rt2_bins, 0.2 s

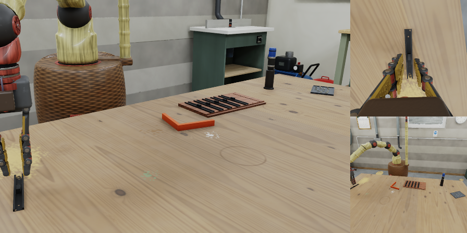R 795 -71 64, 1 1 -100, 22 -97 -1, 24. Base. Camera 1487 134 389, -93 17 -32, 18 98 2

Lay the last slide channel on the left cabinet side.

0 128 127 125 128 128 128 223 128 128 128
